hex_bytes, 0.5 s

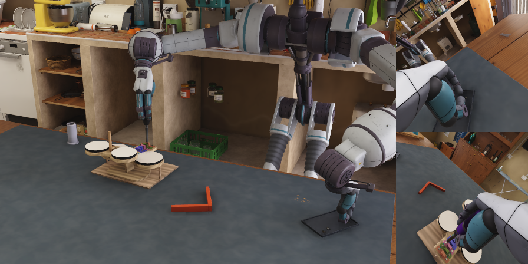R -190 570 1639, 1 100 0, -11 0 -99, 25, tips 21 36 153, 33 80 154, 9 82 154. L 461 770 1232, 4 100 1, -50 3 -87, 0, tips 24 -45 133, 27 -72 135, 9 -54 93. Base. Camera 1547, 0 37 93, 100 0 0

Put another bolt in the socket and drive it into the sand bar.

800800800800800800EA28008008008008008008008008008448178AF7F47FD7ABFFB800800800800800800800800800800800800
